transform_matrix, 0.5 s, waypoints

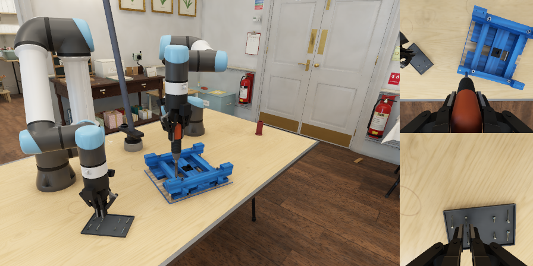R 416 -400 48, 0 1 -100, 84 54 0, 10. L 498 -131 280, -1 0 -100, 0 100 0, 36. Camera 1106 -685 624, -62 69 -38, 73 68 4
right matrix: -0.540 0.842 -0.003 0.416 0.842 0.540 0.012 -0.400 0.012 0.004 -1.000 0.048; gripper: 0.010
left matrix: -1.000 0.002 -0.007 0.498 0.002 1.000 0.003 -0.131 0.007 0.003 -1.000 0.280; gripper: 0.036

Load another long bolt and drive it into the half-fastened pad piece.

left matrix: -1.000 0.003 -0.006 0.499 0.003 1.000 0.002 -0.130 0.006 0.002 -1.000 0.270; gripper: 0.001
